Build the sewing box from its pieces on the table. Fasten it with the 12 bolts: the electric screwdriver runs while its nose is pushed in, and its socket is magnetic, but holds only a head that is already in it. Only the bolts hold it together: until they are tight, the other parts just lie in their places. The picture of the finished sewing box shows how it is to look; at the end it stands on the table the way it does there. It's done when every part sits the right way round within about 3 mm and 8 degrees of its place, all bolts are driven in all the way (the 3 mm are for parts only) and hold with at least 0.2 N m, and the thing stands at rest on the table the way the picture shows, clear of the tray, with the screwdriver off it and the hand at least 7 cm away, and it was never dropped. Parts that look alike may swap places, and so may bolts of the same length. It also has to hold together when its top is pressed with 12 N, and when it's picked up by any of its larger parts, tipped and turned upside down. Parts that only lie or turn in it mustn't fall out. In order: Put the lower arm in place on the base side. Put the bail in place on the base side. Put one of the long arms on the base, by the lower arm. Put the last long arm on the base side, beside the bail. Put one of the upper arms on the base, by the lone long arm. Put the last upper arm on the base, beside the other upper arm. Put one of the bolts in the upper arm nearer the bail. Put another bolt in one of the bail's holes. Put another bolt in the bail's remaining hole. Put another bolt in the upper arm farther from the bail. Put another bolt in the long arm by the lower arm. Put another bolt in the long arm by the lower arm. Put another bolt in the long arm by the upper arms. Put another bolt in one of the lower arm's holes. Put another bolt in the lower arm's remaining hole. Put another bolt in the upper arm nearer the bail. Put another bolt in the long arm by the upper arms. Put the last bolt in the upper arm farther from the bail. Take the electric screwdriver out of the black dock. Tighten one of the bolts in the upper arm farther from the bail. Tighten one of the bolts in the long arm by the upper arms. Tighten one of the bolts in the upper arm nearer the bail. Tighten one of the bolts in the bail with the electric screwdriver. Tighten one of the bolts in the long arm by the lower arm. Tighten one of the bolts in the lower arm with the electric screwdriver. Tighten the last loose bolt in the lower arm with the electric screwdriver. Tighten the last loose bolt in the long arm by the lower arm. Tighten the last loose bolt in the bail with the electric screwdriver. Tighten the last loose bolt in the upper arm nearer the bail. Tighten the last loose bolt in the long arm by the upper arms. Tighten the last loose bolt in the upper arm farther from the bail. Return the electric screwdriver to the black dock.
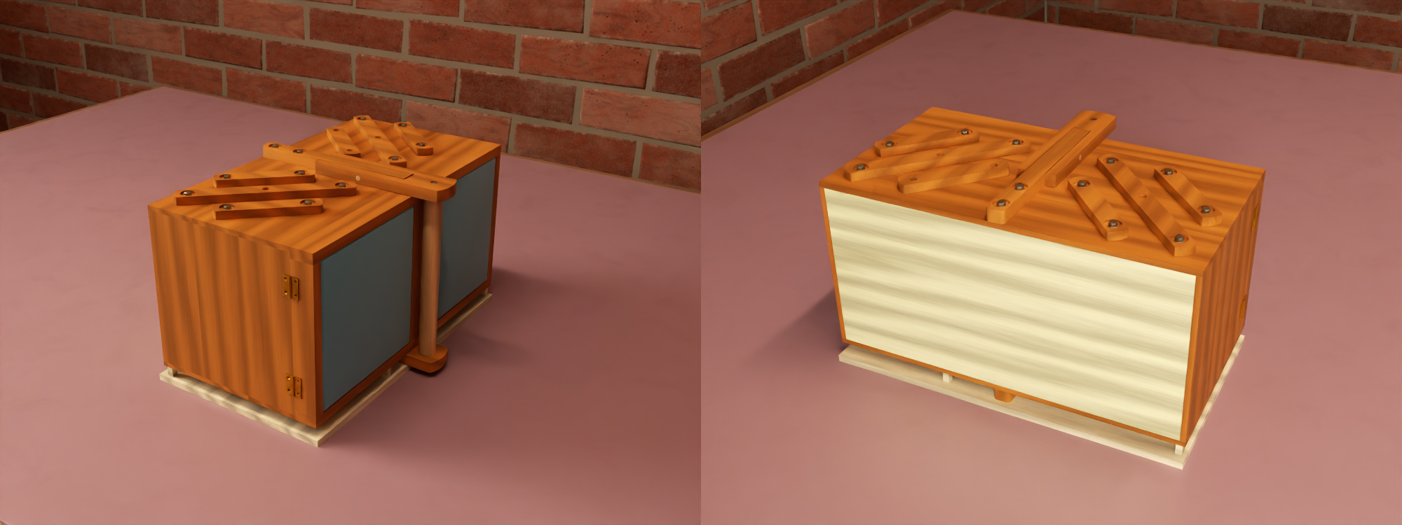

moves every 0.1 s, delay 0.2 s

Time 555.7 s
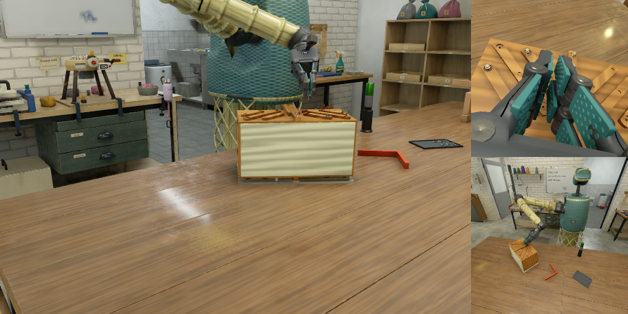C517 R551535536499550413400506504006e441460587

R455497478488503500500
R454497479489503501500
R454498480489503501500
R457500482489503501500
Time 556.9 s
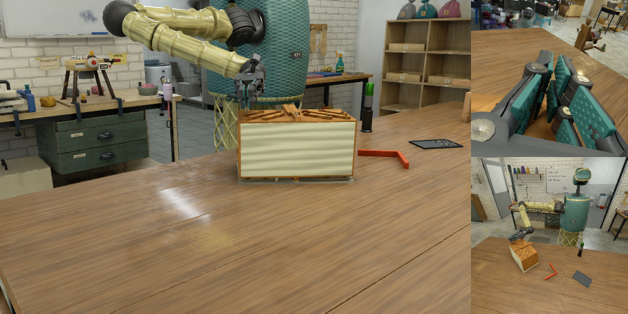C517 R510539516490517402401507512006e409486607

hold
hold
hold
hold
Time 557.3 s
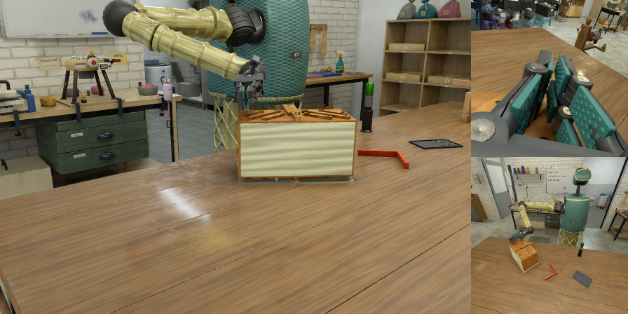C517 R510540516490517402401508512006e409486607

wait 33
R501501501
R502504500
R503504500
R503503501
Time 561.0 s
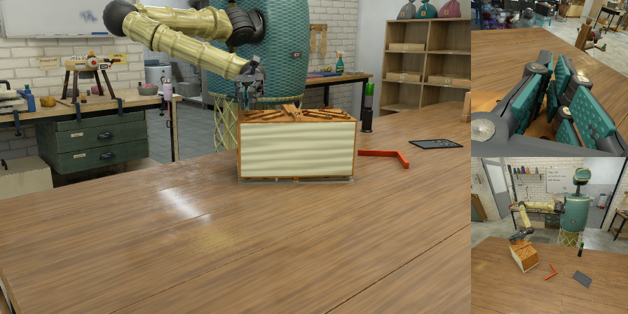C517 R510540516490517402401508512006e409486607

R501502501
R500502501
R501502501
R501501501
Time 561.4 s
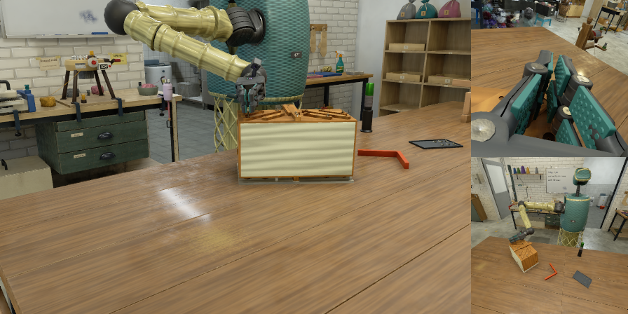C517 R511542516490517402401508512006e411485605

R500501501
hold
R500499500
hold
